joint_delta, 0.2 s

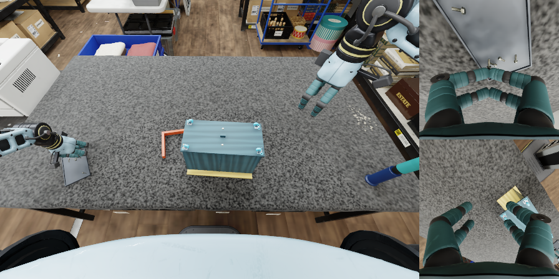R joints 92 64 -77 107 -85 103 88, 453 -289 1101, 1 0 -100, -70 71 -1, 56, tips 18 -36 131, 19 36 131, -19 36 131, -19 -36 131. L joints 73 71 -115 66 -82 39 91, 456 567 789, 20 9 -98, -10 99 7, 0, tips 19 6 109, 19 -7 109, -19 -6 109, -19 6 109. Torso joints 749. Base. Head 0 58. Camera 122 1 1435, 53 0 -85, 0 -100 0

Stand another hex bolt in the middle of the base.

R500500500500500500500501t500500500i500500500m500500500r500500500 L527523500538470521525500t500496497i500506495m500505496r500495496 B500500500
